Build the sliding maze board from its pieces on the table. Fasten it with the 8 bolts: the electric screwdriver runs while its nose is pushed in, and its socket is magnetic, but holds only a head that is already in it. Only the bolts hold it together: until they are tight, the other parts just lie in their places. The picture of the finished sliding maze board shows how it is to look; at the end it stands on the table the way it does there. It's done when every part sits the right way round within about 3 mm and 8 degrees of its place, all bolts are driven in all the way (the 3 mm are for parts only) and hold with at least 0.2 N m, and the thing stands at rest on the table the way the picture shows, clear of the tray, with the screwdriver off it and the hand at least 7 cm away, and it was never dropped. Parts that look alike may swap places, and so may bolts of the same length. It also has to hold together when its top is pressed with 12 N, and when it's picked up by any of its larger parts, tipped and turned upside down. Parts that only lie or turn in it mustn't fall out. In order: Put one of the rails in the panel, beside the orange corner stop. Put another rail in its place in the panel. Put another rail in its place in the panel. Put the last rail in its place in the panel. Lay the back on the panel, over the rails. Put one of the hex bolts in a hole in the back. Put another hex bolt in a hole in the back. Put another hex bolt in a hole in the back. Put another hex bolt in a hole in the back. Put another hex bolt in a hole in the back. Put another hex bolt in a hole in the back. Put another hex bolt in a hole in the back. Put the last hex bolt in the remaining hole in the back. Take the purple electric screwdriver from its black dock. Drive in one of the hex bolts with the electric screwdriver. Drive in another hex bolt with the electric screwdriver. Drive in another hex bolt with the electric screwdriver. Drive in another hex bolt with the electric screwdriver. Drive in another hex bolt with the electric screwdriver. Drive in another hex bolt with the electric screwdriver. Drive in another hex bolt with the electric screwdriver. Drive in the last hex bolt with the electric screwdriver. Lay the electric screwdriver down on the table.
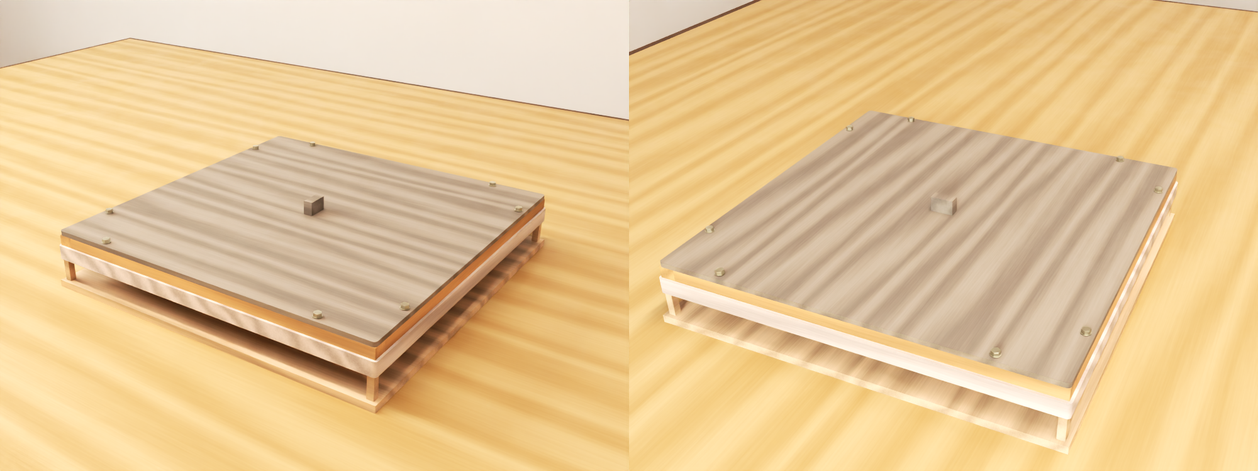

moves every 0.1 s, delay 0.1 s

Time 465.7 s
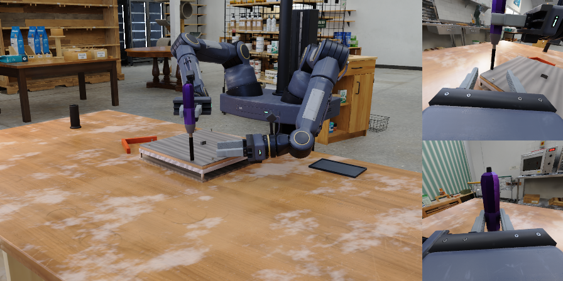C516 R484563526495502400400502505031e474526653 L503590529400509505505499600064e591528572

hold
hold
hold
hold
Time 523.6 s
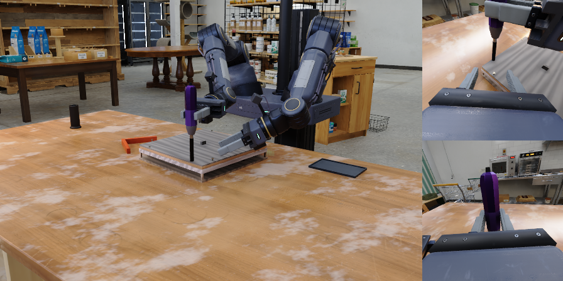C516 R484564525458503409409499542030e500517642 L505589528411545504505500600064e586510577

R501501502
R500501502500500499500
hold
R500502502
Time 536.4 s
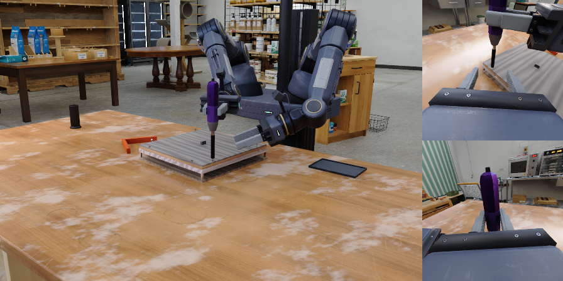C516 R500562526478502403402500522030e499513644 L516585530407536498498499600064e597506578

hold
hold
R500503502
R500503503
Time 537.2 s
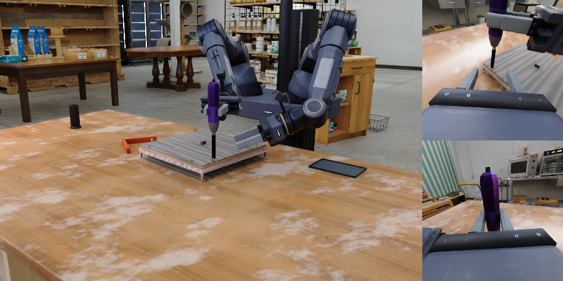C516 R499562526478501403403500522030e499513643 L516585530407536498498499600064e597506577

R503503502501499499500
hold
hold
R500503502
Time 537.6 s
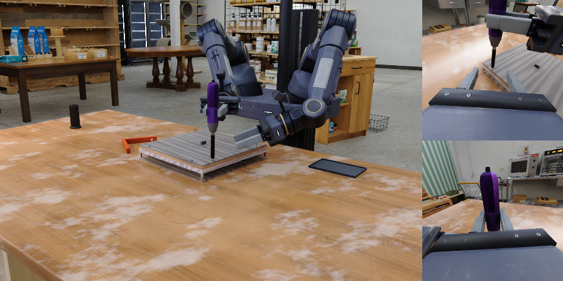C516 R500562526479501402402500521030e499513643 L516585530407536498498499600064e597506577

R500504504
hold
R501503502
hold
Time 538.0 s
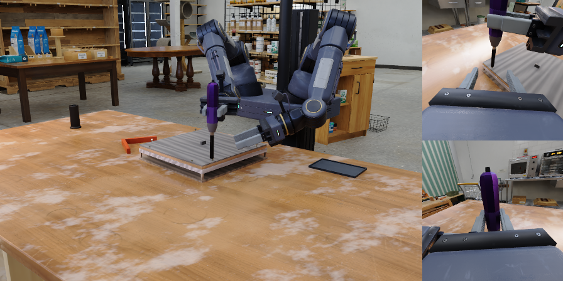C516 R500563526478502402402499522030e499513643 L516585530407536498498499600064e597506577

R501503500
hold
R499504502
hold
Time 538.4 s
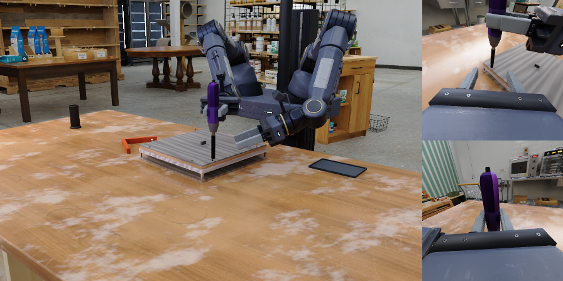C516 R500563525478500402402500522030e499514643 L516585530407536498498499600064e597506577

R502504503
hold
hold
hold
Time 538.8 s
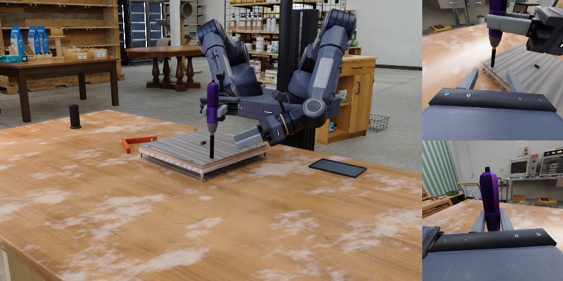C516 R499563526478502402402499522030e499513643 L516585530407536498498499600064e597506577

R501504501
hold
hold
R502505501
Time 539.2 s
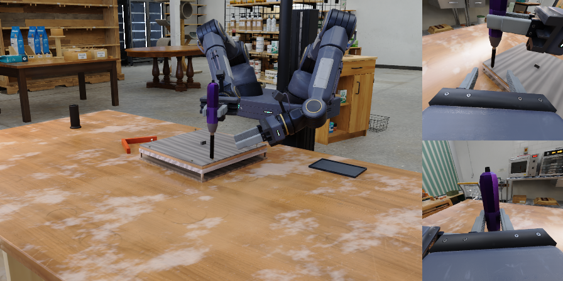C516 R499563526478502402402499522030e499513643 L516585530407536498498499600064e597506577

R501498501499500500500
R499498501500500500500
R499501502
hold
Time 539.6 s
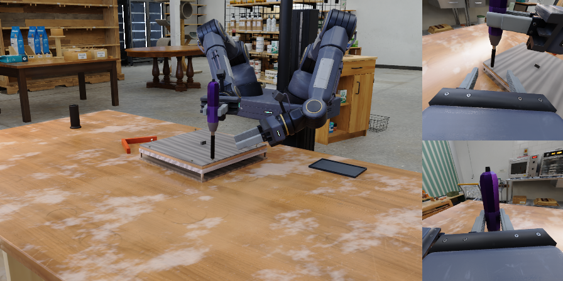C516 R500562526478501402402499522030e499513643 L516585530407536498498499600064e597506578

hold
hold
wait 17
R501503502501500499500
R502504503
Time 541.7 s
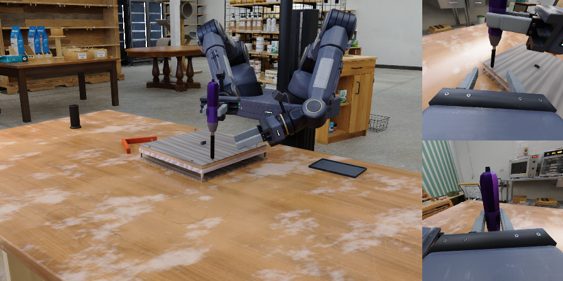C516 R500562526478501402402499522030e499513643 L516585530407536498498499600064e597506578

hold
hold
R500501503
hold
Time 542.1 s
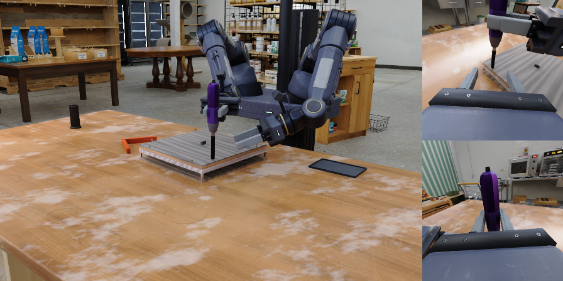C516 R500563526478501402402499522030e499513643 L516585530407536498498499600064e597506578

R500502503
R500502502
hold
R500502501
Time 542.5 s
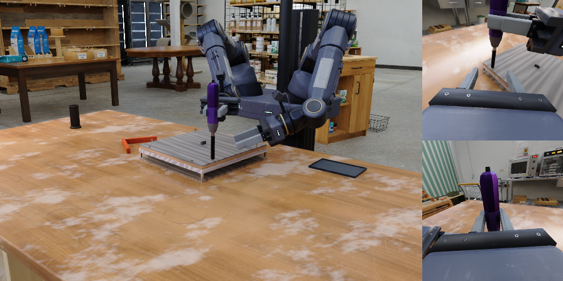C516 R500563526478501402402500522030e499513643 L516585530407536498498499600064e597506578

R501502501
hold
R502502502
hold
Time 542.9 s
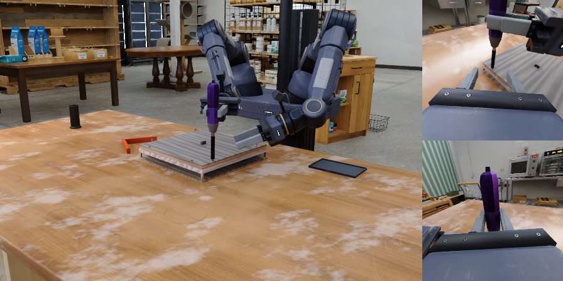C516 R500563526478501402402499522030e499513643 L516585530407536498498499600064e597506578

hold
R500503502
hold
hold
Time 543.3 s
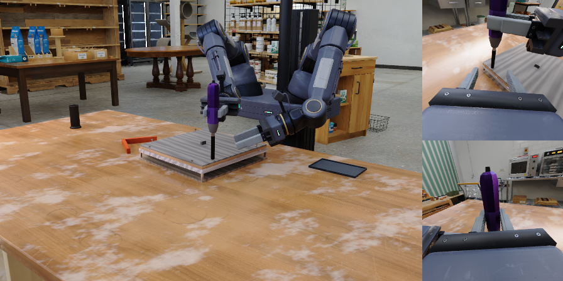C516 R500563526478501402402499522030e499514643 L516585530407536498498499600064e597506578

R501502502
hold
hold
hold
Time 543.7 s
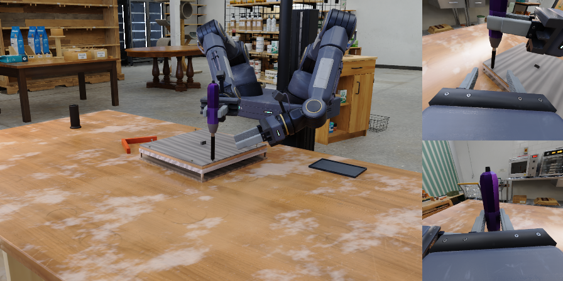C516 R500563526478501402402499522030e499514643 L516585530407536498498499600064e597506578

R501502502
hold
hold
hold
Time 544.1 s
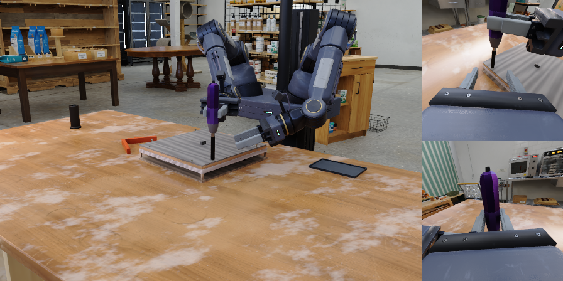C516 R500563526478501402402499522030e499514643 L516585530407536498498499600064e597506578

R501503502
hold
hold
hold
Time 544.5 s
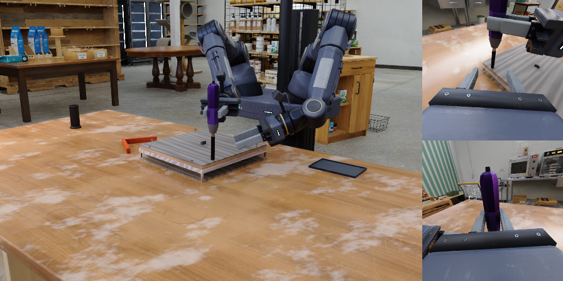C516 R500563526478501402402499522030e499514643 L516585530407536498498499600064e597506578

R500503502
hold
hold
R501503502
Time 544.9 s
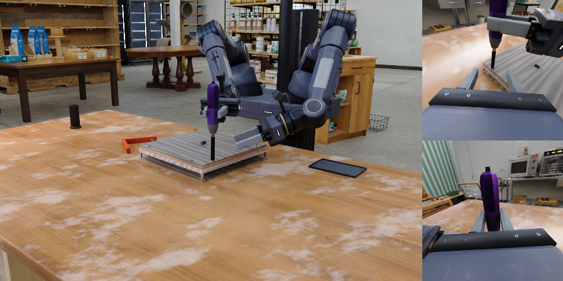C516 R500564526478501402402500522030e499514643 L516585530407536498498499600064e597506578

hold
hold
R501503502
hold
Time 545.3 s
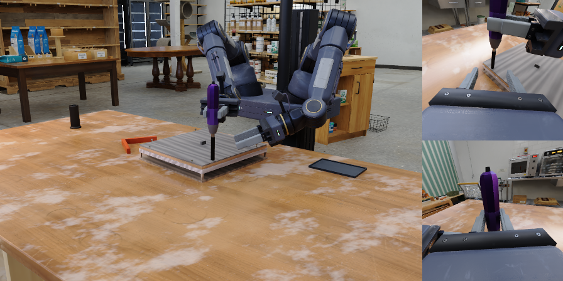C516 R500564526478501402402499522030e499514643 L516585530407536498498499600064e597506578

hold
R500503502
hold
hold
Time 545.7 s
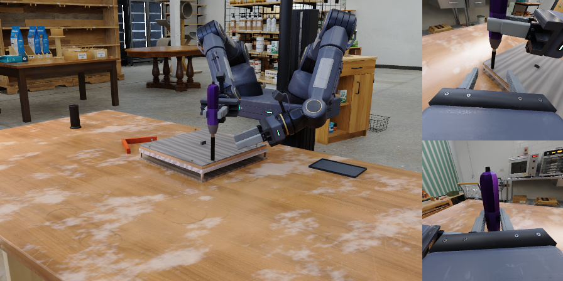C516 R500564526478501402402500522030e499514643 L516585530407536498498499600064e597506578

R501503502
hold
R501503502
hold
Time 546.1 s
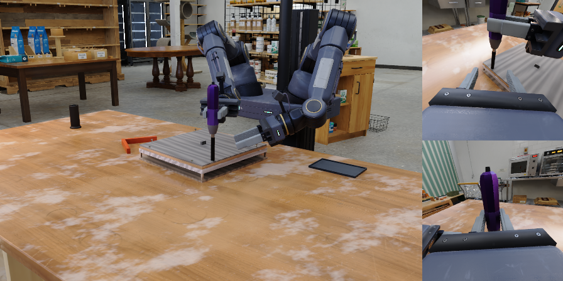C516 R500564526478501402402500522030e499514643 L516585530407536498498499600064e597506578

R501504502
hold
hold
hold
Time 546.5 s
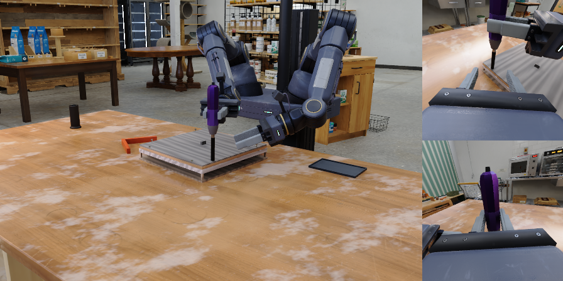C516 R500564526478501402402500522030e499514643 L516585530407536498498499600064e597506578

hold
hold
hold
hold
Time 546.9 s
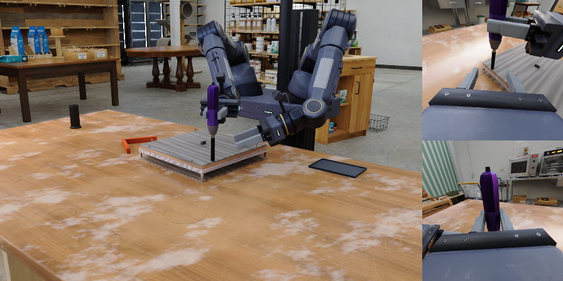C516 R500564526478501402402500522030e499514643 L516585530407536498498499600064e597506578

R501503502
hold
hold
R501503502
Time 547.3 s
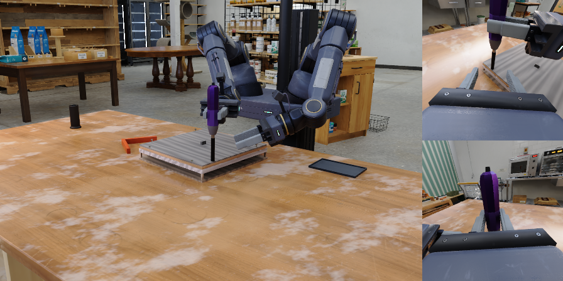C516 R500565526479501402402499521030e499514643 L516585530407536498498499600064e597506578

hold
hold
hold
hold
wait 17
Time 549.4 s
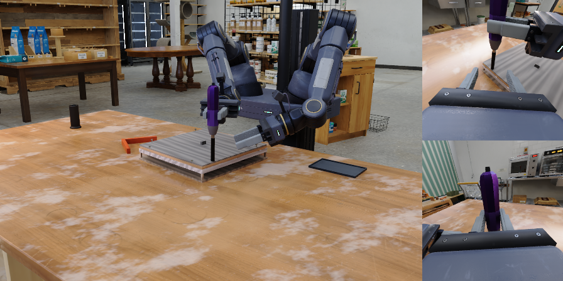C516 R500565526478501402402500522030e499515643 L516585530407536498498499600064e597506578

hold
R501501502 L501499503
R500492502 L507499508
R502484504 L513500515500500499500
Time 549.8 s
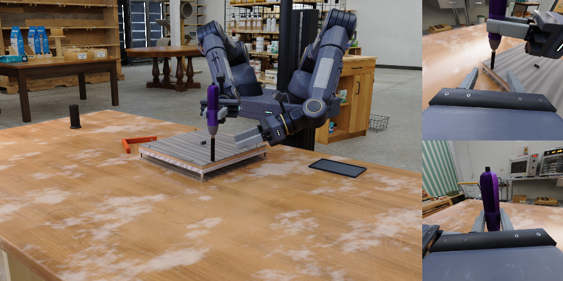C516 R500564526478502402402500522030e499514643 L518585531407536498498500600064e598505578

R512478514500498499500 L521500522500499498500
R523476525500497499500 L527499528
R530486532499495500500 L532500532500499498500
R535492535499494500500 L534502535500499497500
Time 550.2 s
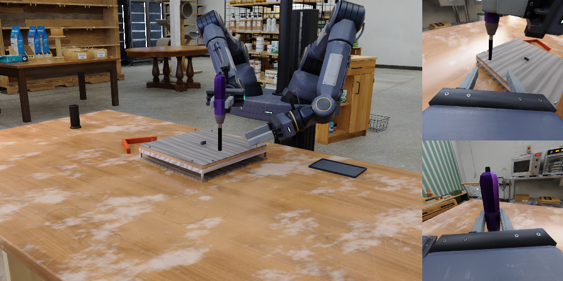C516 R508557535483503401401500517030e498503648 L529586542408539496496500600064e606497581

R537493537499493500500 L534502537500500497500
R538493538499492500500 L535503537500500497500
R535495535500493500500 L531502532500499497500
R532496532500494499500 L527501528501499497500
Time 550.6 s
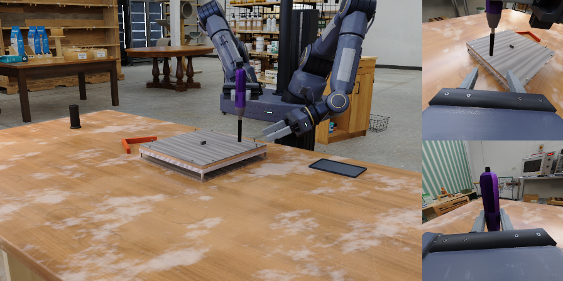C516 R524556551494503400400500507030e499494652 L544587557410543495494500600064e614490587

R528496528499496499500 L523500525
R521497523499497500500 L519501521500500499500
R515499516 L515501515
R511500511499498500500 L512500511500500499500
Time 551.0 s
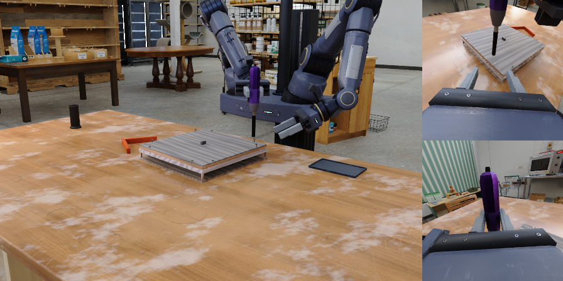C516 R534555561498503400400501502030e502491654 L552587566411545494494500600064e619487590

R506499506 L507500506
hold
hold
hold
hold
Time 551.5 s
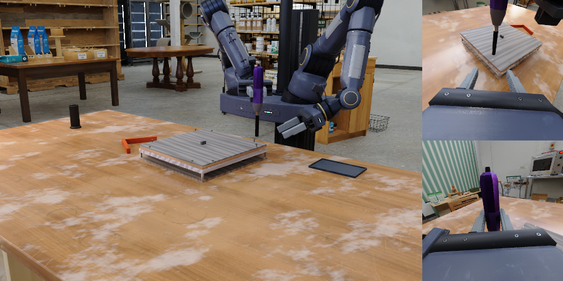C516 R535555562500503400400501501030e502491653 L554588567411545494494500600064e620486591

hold
hold
hold
hold
R500499502
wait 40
R500501501
R500509501
R500514501
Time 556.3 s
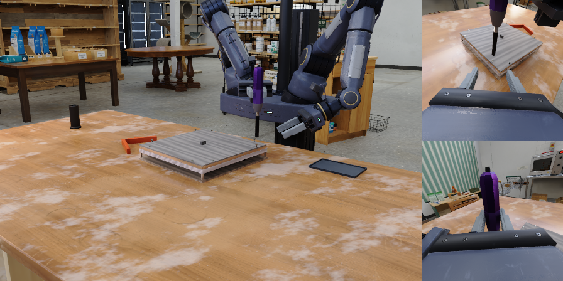C516 R535557562500503400400501500030e502492652 L554588567411545494494500600064e620486591

R500512501e498512493
R501506501
R501502501
R501501501
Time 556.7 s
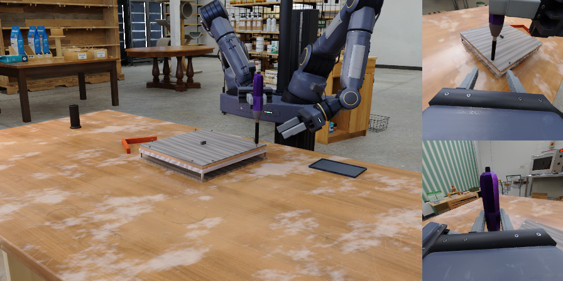C516 R535562562499503400400501501030e502496650 L554588567411545494494500600064e620486591

hold
R500500502
hold
hold
